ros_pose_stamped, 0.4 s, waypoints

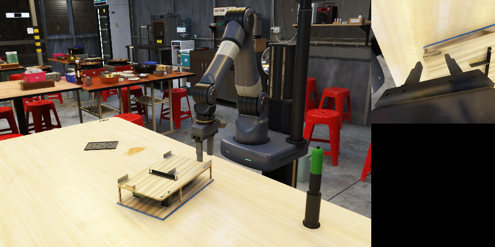R 425 100 868, 1 0 -100, 96 29 1, 60. Base. Camera 1184 949 1332, -60 -75 -29, -78 63 -3
pose: {position: {x: 0.4249, y: 0.0996, z: 0.8677}, orientation: {x: 0.595, y: 0.804, z: 0.003, w: 0.004}}
gripper: {position: 0.0599}
base: {forward: 0.0000, left: 0.0000, turn_left: 0.000}

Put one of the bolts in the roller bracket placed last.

pose: {position: {x: 0.4295, y: 0.0282, z: 0.8775}, orientation: {x: 0.622, y: 0.780, z: -0.058, w: 0.034}}
gripper: {position: 0.0669}
base: {forward: 0.0000, left: 0.0002, turn_left: 0.000}
